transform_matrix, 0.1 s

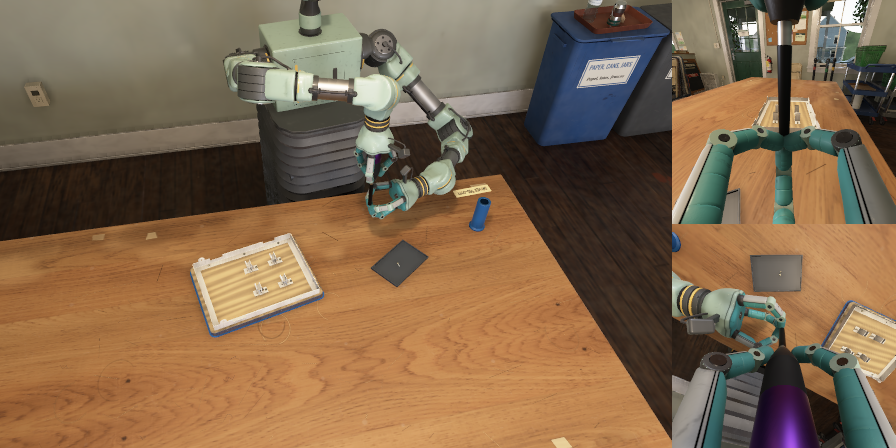R 506 11 280, 2 -2 -100, -6 -100 2, 24, tips 0 -22 145, 17 8 144, -17 9 144. L 507 10 154, 14 -99 -7, -85 -16 50, 0, tips 0 8 132, 7 -4 132, -6 -4 131. Base. Camera 1419 -430 1165, -64 24 -73, 34 94 2
right matrix: 0.998 -0.057 0.016 0.506 -0.057 -0.998 -0.016 0.011 0.016 0.016 -1.000 0.280; gripper: 0.024; thumb: 0.000 -0.022 0.145; index: 0.017 0.008 0.144; middle: -0.017 0.009 0.144
left matrix: 0.506 -0.851 0.142 0.507 0.015 -0.156 -0.988 0.010 0.863 0.502 -0.066 0.154; gripper: 0.000; thumb: 0.000 0.008 0.132; index: 0.007 -0.004 0.132; middle: -0.006 -0.004 0.131
base: 0.000 0.000 0.000

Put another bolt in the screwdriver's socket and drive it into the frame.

right matrix: 0.998 -0.057 0.014 0.506 -0.057 -0.998 -0.016 0.011 0.015 0.016 -1.000 0.281; gripper: 0.009; thumb: 0.002 0.003 0.129; index: -0.015 -0.013 0.116; middle: 0.006 -0.005 0.128
left matrix: 0.506 -0.851 0.142 0.507 0.015 -0.156 -0.988 0.010 0.863 0.501 -0.066 0.154; thumb: 0.000 0.006 0.131; index: 0.004 -0.002 0.129; middle: -0.004 -0.002 0.130
